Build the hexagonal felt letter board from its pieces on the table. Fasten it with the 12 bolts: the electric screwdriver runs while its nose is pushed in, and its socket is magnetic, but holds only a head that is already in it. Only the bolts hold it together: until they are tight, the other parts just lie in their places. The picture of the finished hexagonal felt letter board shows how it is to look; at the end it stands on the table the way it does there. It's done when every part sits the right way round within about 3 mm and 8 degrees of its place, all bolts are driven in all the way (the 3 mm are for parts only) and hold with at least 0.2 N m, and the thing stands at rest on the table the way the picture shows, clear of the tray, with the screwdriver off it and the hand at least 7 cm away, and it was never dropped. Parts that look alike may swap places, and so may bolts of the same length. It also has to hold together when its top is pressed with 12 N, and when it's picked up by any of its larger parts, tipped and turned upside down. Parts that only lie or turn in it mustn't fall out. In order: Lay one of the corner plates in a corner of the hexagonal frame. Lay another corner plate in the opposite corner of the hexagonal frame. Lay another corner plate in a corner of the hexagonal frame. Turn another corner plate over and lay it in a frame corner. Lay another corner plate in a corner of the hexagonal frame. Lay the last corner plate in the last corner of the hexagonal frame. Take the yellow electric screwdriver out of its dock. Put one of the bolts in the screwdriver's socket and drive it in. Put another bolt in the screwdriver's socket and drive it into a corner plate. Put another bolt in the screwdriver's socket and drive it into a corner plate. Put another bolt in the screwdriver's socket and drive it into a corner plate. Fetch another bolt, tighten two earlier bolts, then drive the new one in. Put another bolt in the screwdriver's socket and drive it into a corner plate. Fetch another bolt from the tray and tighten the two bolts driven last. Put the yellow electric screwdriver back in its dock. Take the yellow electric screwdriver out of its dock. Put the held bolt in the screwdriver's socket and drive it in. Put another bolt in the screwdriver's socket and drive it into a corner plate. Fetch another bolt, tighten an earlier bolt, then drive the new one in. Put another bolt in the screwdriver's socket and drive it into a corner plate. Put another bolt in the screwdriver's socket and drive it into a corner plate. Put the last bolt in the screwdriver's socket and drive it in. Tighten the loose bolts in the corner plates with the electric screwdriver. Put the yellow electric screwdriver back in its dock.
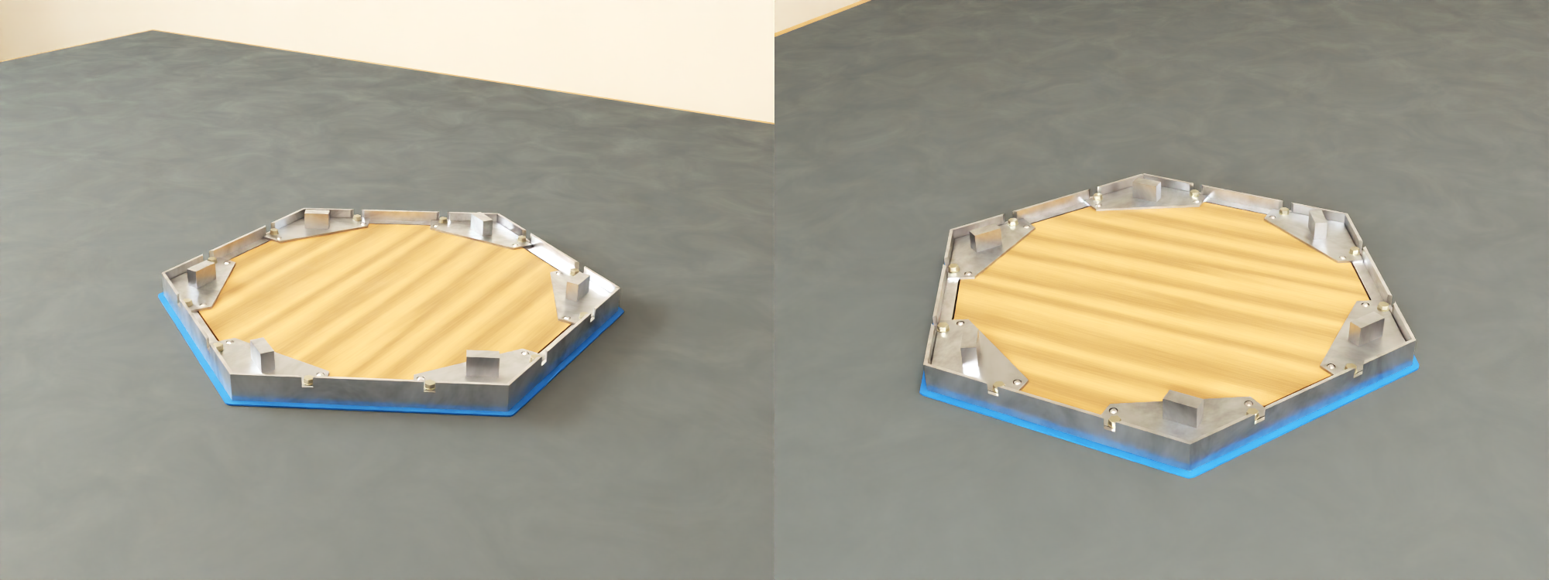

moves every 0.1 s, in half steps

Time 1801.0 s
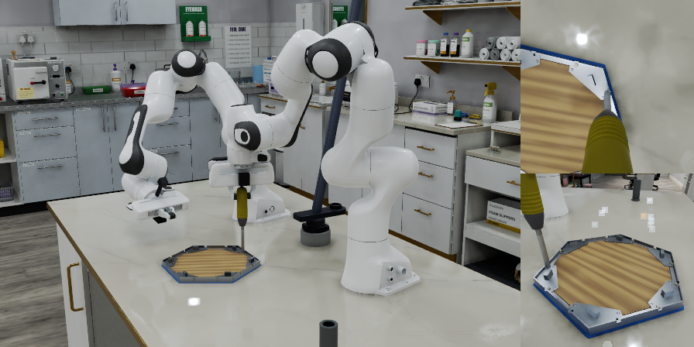C513 R425649737562526426423500436002e429539834 L483629715499600503598501519034e550513640

hold
hold
hold
hold
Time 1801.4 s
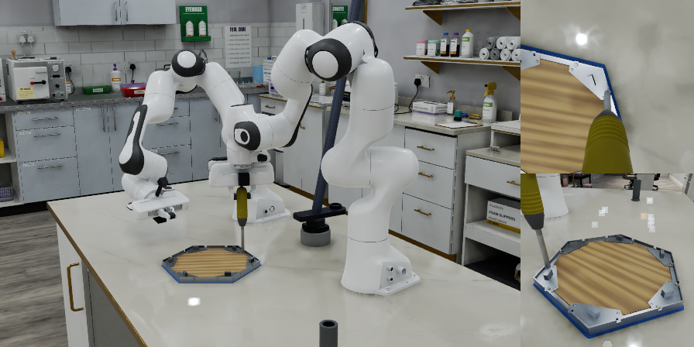C513 R425649737562526426423500436002e429539834 L483629715499600503598501519034e550513640

hold
hold
hold
hold
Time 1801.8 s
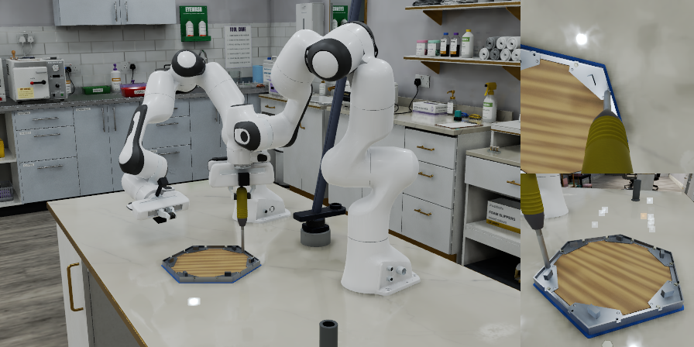C513 R425649737562526426423500436002e429539834 L483629715499600503598501519034e550514640

hold
hold
hold
hold
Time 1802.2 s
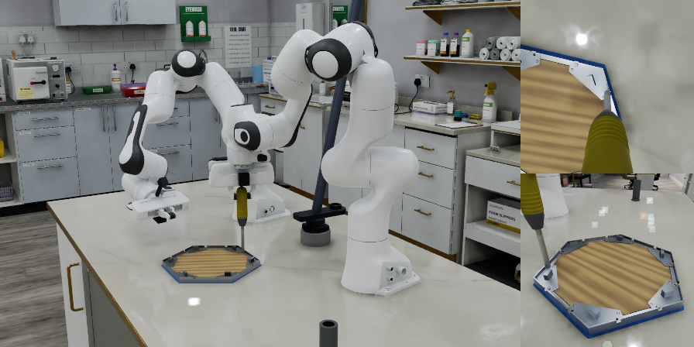C513 R425649737562526426423500436002e429539834 L483629715499600503598501519034e550514640

hold
hold
hold
hold
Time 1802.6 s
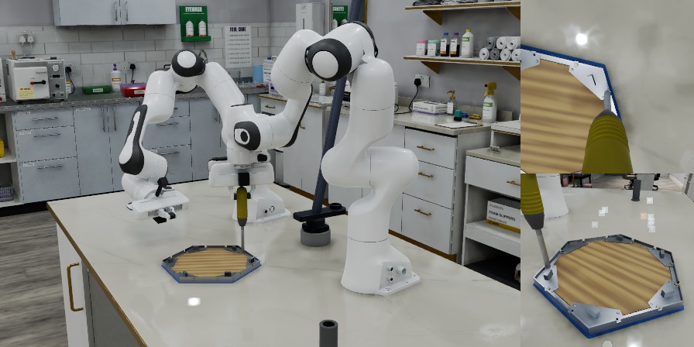C513 R425649737562526426423500436002e429539834 L483629715499600503598501519034e550514640

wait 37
L500498500
L500494500
L502488501
L501478503
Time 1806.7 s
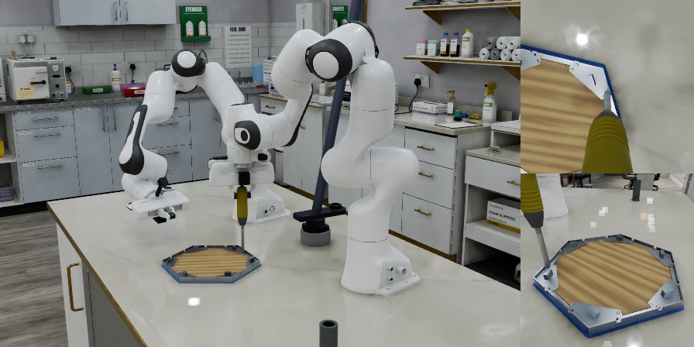C513 R425649737562526426423500436002e429539834 L483627715499600503598501519034e550514639

L499472502
L497474501
L499478502
L499482502
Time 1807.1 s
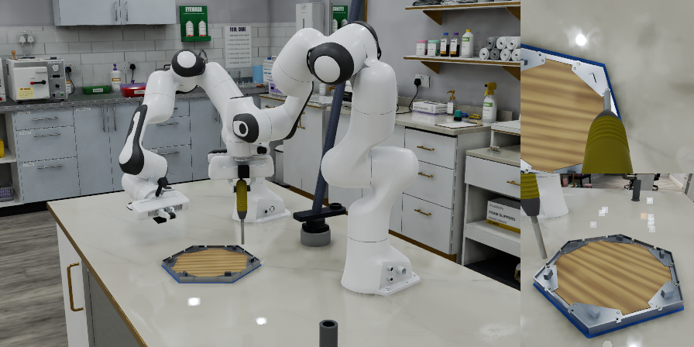C513 R425649737562526426423500436002e429539834 L483622715499600504598500520034e551515635

L499488502
hold
hold
hold
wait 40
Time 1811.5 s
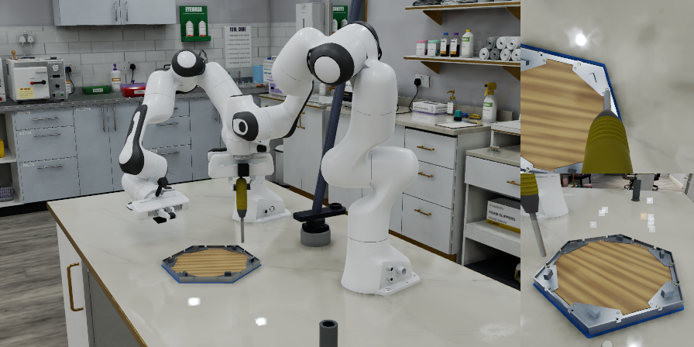C513 R425649737562526426423500436002e429539834 L483621716499600504598500519034e551515634

hold
hold
hold
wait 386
R500498500 L497496501500498500500
